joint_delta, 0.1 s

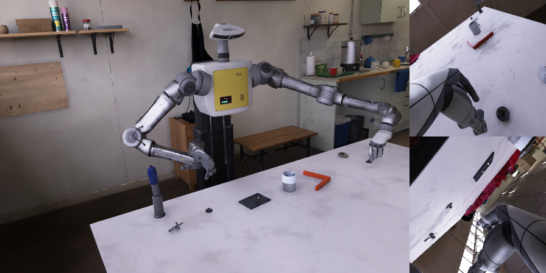R joints -16 51 -41 124 -67 -67 10, 429 -389 889, 57 -82 -1, 82 57 -10, 104, tips 9 -10 133, 25 109 136, 6 112 135, -11 113 132. L joints 39 57 -30 58 100 -82 -82, 625 513 795, -3 3 -100, -23 97 4, 8, tips 17 -33 122, 18 -68 124, 7 -47 80, -11 -44 72. Torso joints 726. Base. Camera 1564 -898 1427, -86 43 -29, 46 88 -7

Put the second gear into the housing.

R501500500499501501500500t500500500i500503499m500500500r500500500 L472521526510522504481501t500500500i500500500m500500500r500500500 B500500500
